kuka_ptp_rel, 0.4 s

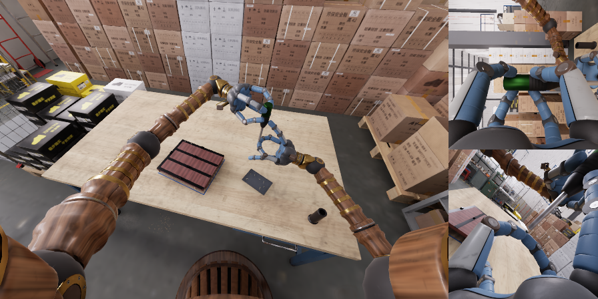R joints 88 40 -101 103 142 -52 -6, 631 -160 264, 34 92 20, 94 -35 0, 0, tips 0 -7 162, 132 0 168, 0 8 162, -134 0 167. L joints 12 64 -61 63 143 -93 -34, 632 -161 440, -69 -72 -2, -51 51 -70, 41, tips 0 32 177, 31 1 177, -1 -29 177, -30 -1 177. Torso joints 354. Base. Head 0 50. Camera 114 -2 833, 64 0 -77, 0 -100 0

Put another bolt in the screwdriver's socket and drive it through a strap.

R: PTP_REL {A1 -0.15, A2 0.25, A3 0.38, A4 0.31, A5 0.01, A6 0.17, A7 0.49}
R: GRIP(0.5)
L: GRIP(26.8)
